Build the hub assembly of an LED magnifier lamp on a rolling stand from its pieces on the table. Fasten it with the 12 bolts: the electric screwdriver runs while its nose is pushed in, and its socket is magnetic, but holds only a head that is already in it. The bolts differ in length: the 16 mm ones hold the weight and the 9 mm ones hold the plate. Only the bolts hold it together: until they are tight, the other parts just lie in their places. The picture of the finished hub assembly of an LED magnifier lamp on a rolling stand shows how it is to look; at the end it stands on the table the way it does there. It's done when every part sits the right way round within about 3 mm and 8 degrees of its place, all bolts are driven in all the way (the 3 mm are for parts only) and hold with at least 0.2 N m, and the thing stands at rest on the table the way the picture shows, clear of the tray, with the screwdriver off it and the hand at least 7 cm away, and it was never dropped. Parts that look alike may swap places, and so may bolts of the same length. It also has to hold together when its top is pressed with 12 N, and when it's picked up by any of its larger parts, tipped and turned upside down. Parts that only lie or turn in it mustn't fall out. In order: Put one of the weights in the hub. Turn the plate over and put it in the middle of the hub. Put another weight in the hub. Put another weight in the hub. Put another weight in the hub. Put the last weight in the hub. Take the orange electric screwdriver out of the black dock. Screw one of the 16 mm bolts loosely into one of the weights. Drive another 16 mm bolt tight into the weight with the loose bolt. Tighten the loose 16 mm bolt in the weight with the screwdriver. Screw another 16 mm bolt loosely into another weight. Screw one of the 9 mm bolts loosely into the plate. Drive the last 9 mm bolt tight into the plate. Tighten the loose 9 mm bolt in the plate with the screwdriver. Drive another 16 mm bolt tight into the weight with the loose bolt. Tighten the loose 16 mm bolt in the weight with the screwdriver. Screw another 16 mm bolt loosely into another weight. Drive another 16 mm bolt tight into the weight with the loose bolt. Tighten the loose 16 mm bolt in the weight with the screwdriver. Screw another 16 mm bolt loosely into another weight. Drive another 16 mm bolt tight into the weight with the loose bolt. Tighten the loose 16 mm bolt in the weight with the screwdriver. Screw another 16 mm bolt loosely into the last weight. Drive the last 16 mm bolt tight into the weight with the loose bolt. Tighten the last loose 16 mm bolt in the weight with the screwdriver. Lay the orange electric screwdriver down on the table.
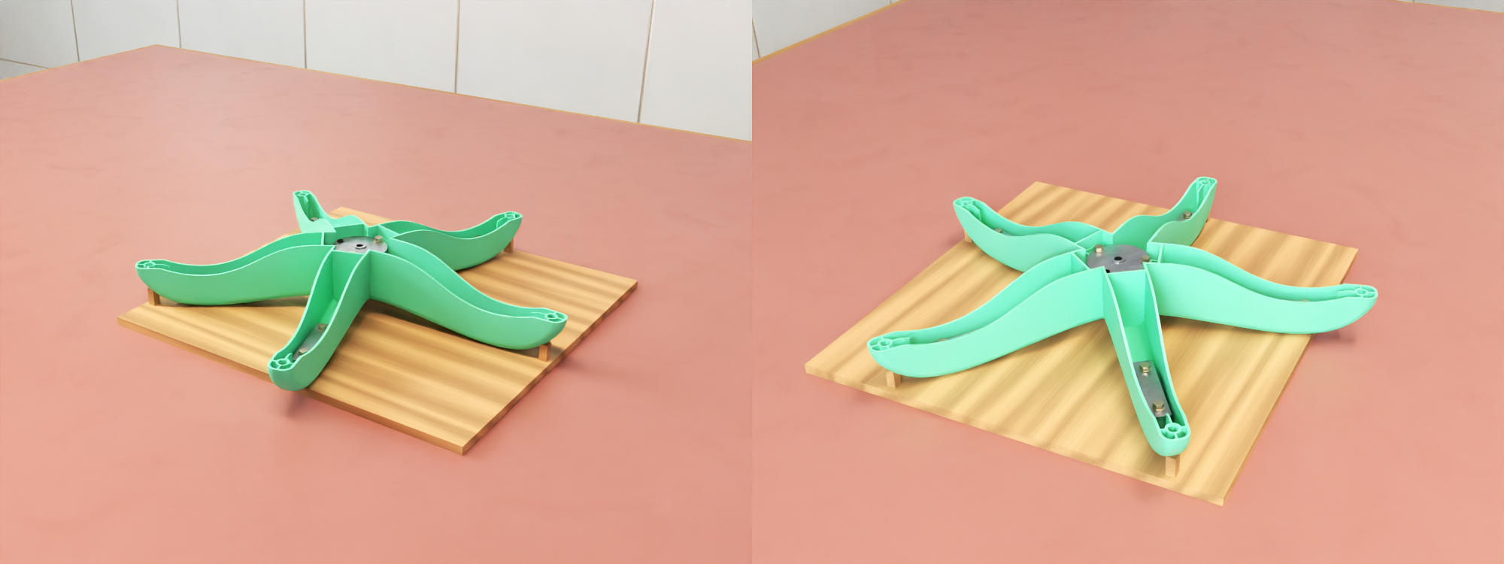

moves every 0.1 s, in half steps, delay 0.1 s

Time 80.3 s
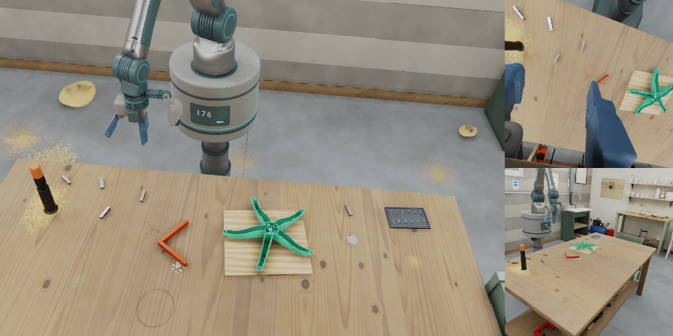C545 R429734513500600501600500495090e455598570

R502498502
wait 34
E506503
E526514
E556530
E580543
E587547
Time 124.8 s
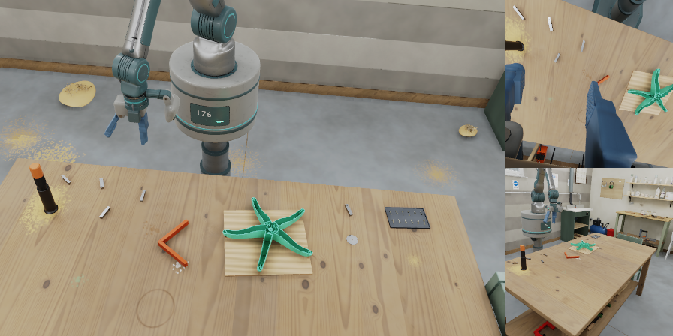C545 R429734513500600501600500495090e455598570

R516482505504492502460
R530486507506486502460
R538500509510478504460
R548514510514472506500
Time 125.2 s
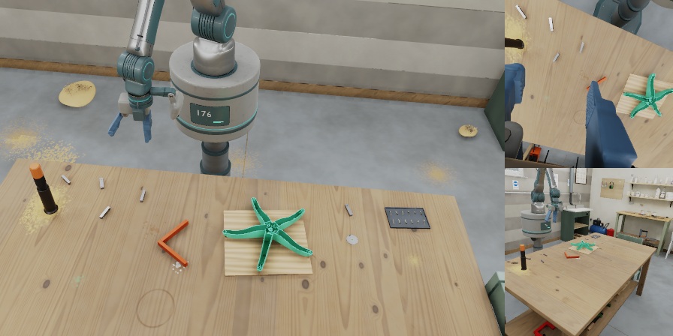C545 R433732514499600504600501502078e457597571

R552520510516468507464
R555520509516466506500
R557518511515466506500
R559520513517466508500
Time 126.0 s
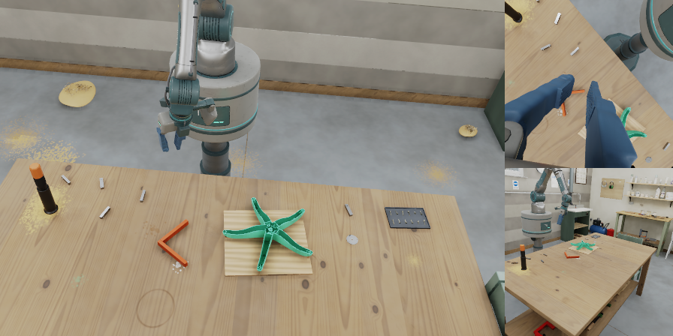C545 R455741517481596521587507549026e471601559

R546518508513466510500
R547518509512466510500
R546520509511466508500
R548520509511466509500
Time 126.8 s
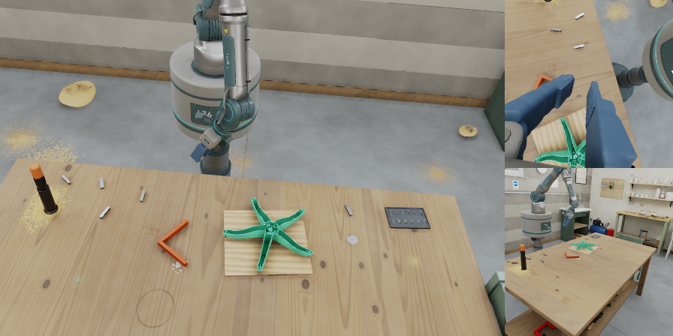C545 R475750519455587521551505586026e491609551

R546518507507466512500
R547518507508466511500
R545518504508464512500
R546518504506464511500
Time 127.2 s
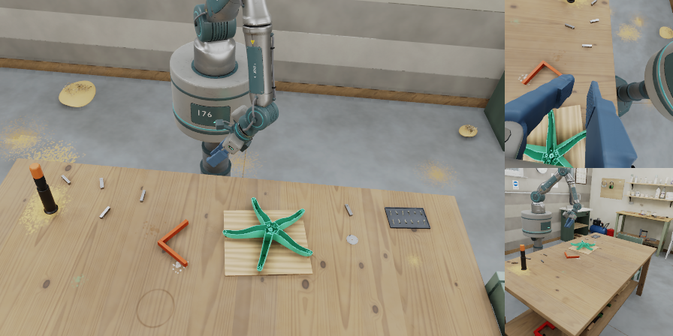C545 R485754520443581513527503596026e504615549

R547518503505466511500
R548520504504466511500
R549520505506464513500
R549518507505464514500
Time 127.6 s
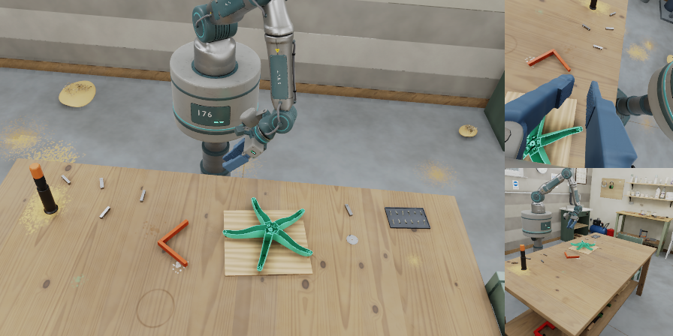C545 R493758520435576503505501600026e517620550

R548518505504464512500
R550520503501464510500
R551522501502464513500
R553522503501464513500
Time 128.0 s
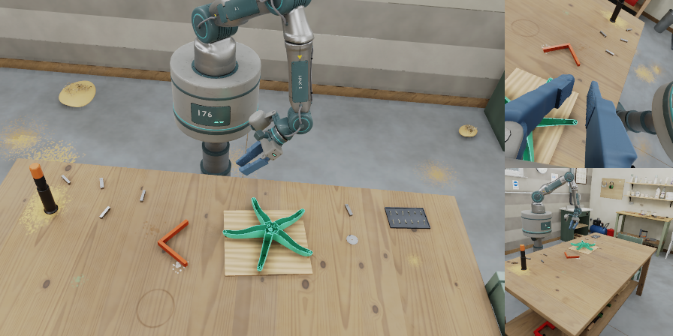C545 R506763521430569485476497597026e530627553

R554522504501464511500
R556520503500464511500
R556520501499464511500
R559522501498462511500
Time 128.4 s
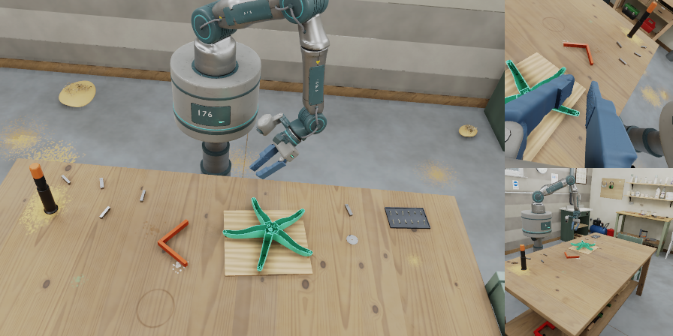C545 R517768521430563467453493588026e543634558

R559522503497462510500
R560522504497462511500
R562522504498464510500
R565524505496464508500
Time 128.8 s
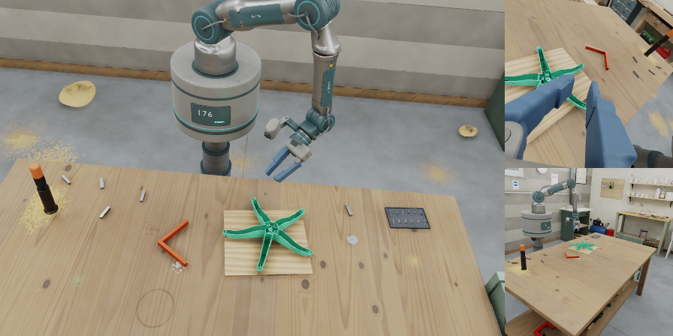C545 R529772521435557450434490574026e554642565

R567524505495462507500
R571526505494462507500
R572526504494462506500
R575528504493462506500
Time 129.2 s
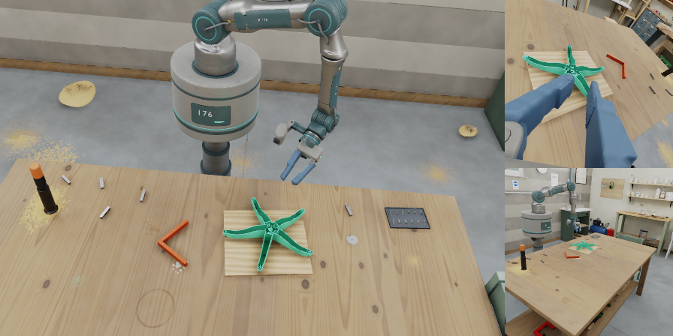C545 R545779522449551431416487552026e562651573

R580528504493462505500
R582530506492462504500
R586532506490462502500
R588532507490462501500
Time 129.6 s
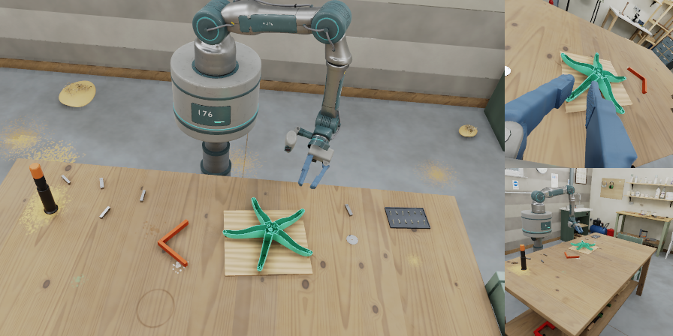C545 R562785522468545417405485529026e569661581

R592532510490462500500
R595532511491462497500
R595536512489462495500
R595534510489462494500
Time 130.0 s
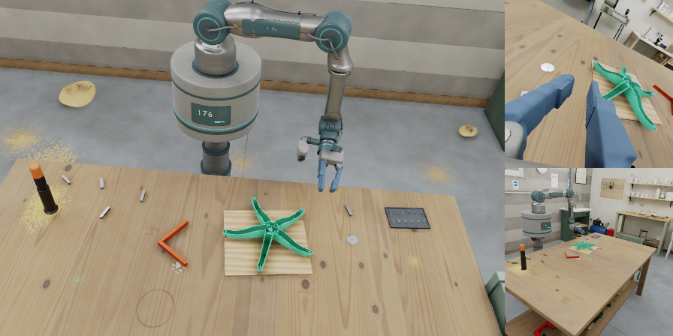C545 R582793524491539408401487504026e573672587

R592532509490464493500
R583530507491470493500
R570530507491476492500
R549528505493482493500
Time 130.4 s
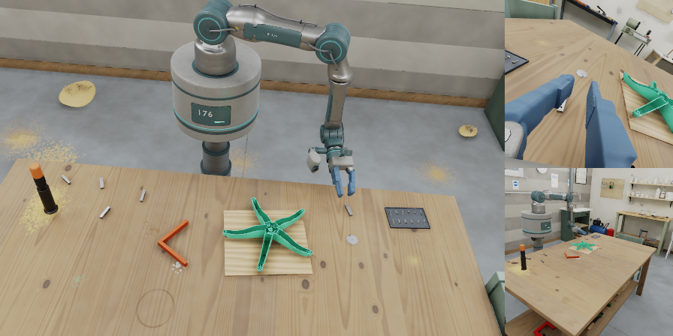C545 R600800526513532406402490483026e575684591

R531528505496488495500
R515528503498492497500
R506526501
R498518501
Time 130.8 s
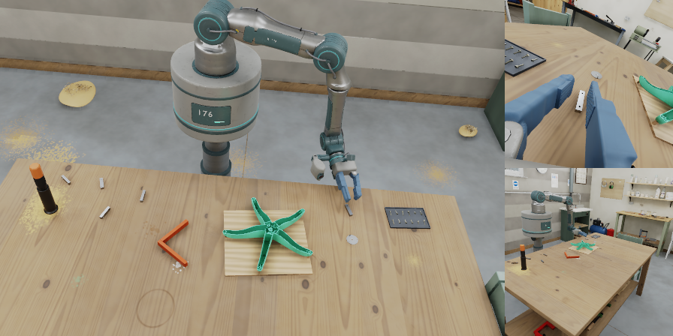C545 R606806527521529407403493476026e575694592

hold
hold
hold
hold
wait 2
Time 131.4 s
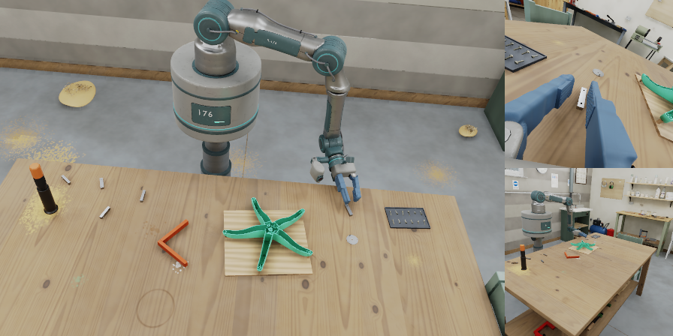C545 R606808527522529407403493475026e575696592

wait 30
R497500500
R495508496
R494514495
R494514495
R496512498
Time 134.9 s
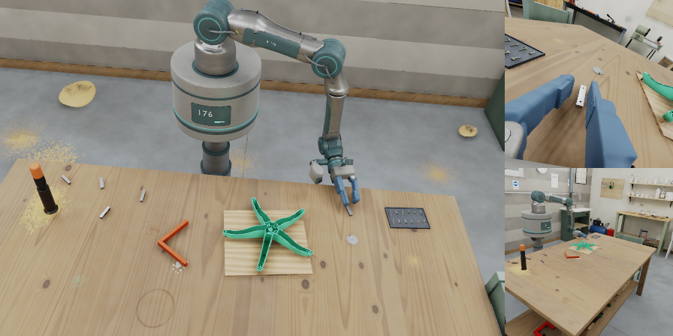C545 R606811525522529407403493475026e574698591

R496512501
R498510501
R498506501
R497506502
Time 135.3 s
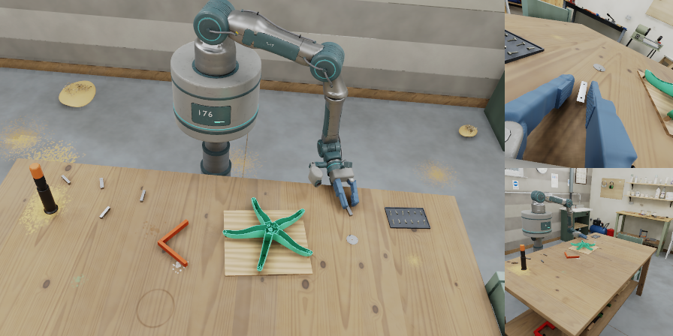C545 R606814525522529407403493475026e574701591

R497504502
R498502504
hold
hold
R497502502501500502490
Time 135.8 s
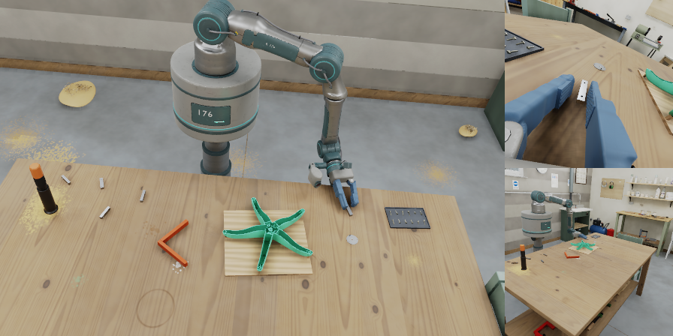C545 R605814525522529407403493476026e574703591

hold
hold
hold
hold
hold
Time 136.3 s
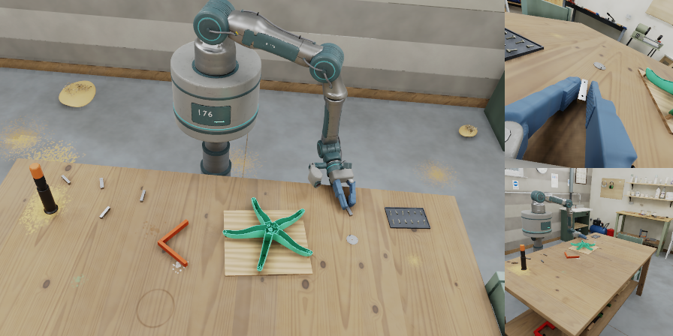C545 R605815525521529407403493476015e574703591

R500498503500500500494
hold
hold
hold
R497498502500500500494
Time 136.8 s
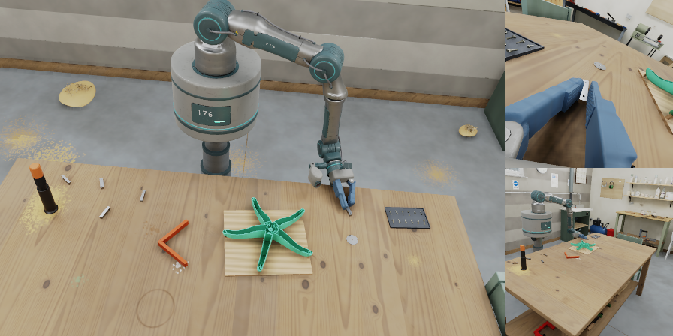C545 R605815525521529407403493476011e574703591

R497498502500500500494
R497498502500500500495
hold
hold
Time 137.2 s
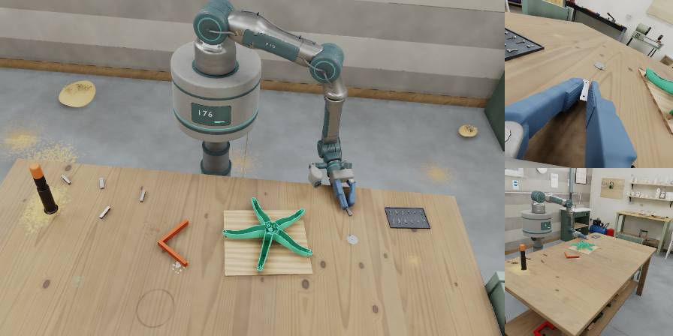C545 R605815525521529407403493476011e574703591

R497494502
R497490502
R498486501
R500484500
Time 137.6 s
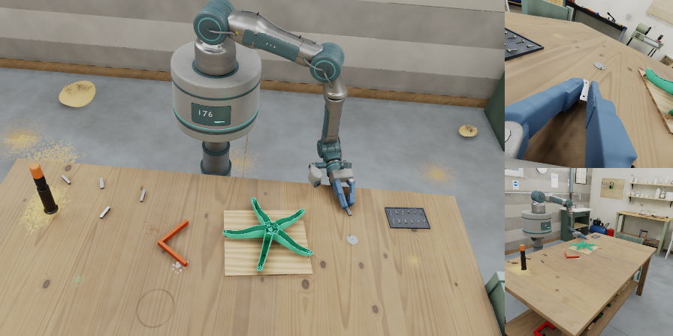C545 R605814525521529407403493475011e574702591

R500480500
R501480502
hold
hold
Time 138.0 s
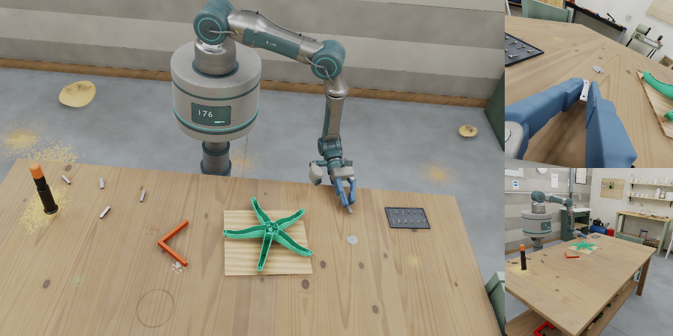C545 R605812525522529407403493475011e574699591

R498496501
hold
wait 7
R498494501
R496486498
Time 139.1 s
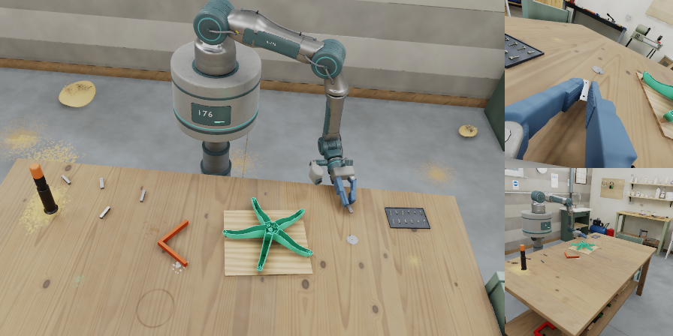C545 R606811525521529407403493476011e574699591

R491474495501502502500
R484470489504502505500
R475472484505504506500
R463470473509508508500
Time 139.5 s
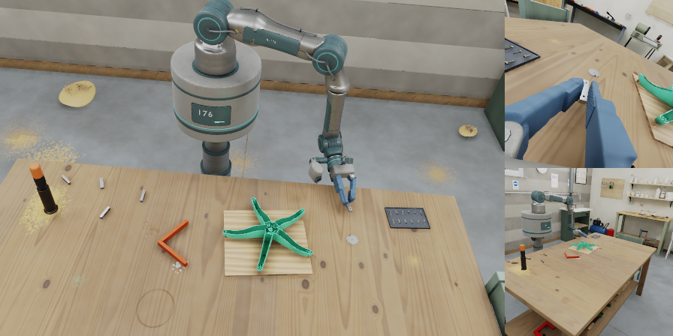C545 R604807523520532407403491476011e574694589

R450468464514512511500
R437466452519514513500
R427468446521516513500
R424470444520516510500
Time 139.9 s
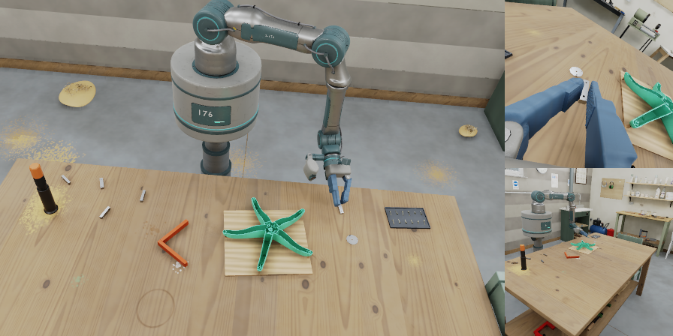C545 R593801515510543410403486483011e572681581

R423474446521516509500
R422476444520518507500
R424476441520518506500
R423478442520518502500
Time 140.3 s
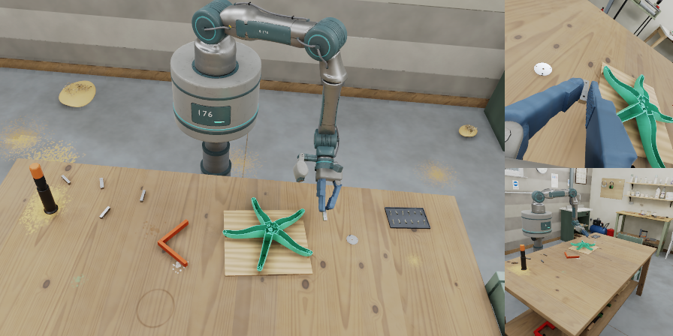C545 R577796503497556417402482492011e564668568

R421480444520516501500
R419482445518516499500
R421484444518516498500
R420488444518516496500
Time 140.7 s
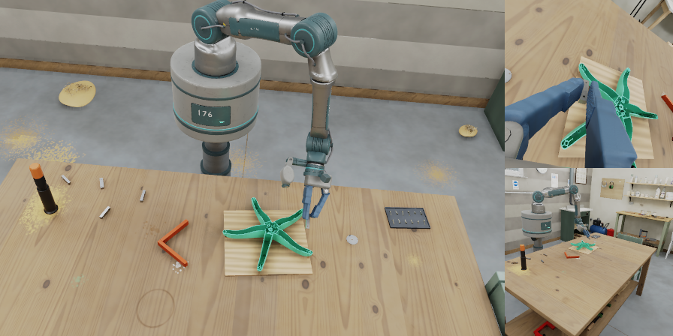C545 R561793490488567426402482500011e553658555

R418492444518516495500
R416494443516516493500
R420494442513514492500
R424496443513512491500
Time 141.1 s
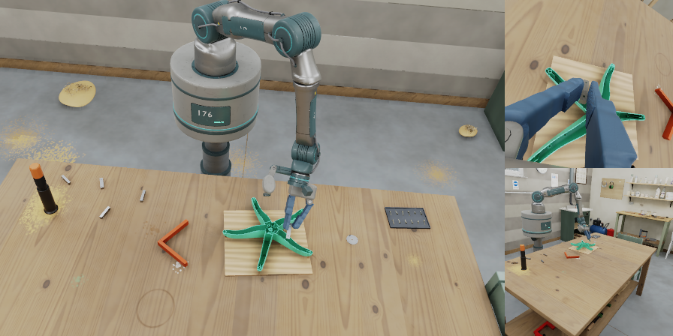C545 R544792478483576437401486509011e539653543

R429498447511512491500
R439504456508510490500
R450508467508506492500
R463516476506504496500
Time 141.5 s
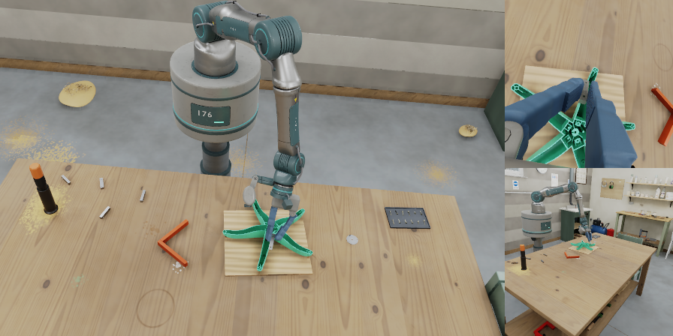C545 R531793468484582445402491516011e525651535

R475520484504504496500
R485524493
R494522499
R496514502
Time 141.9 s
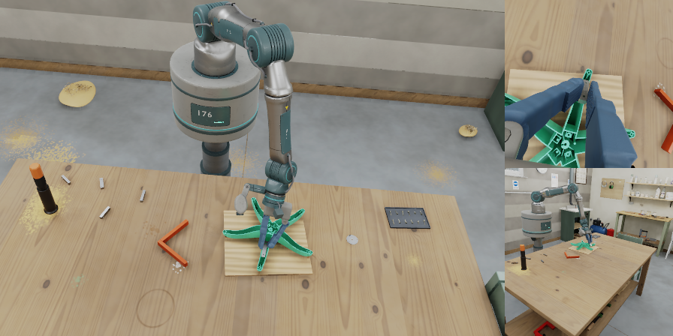C545 R526798464485583447402493518011e520655531

hold
hold
hold
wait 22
R496502502
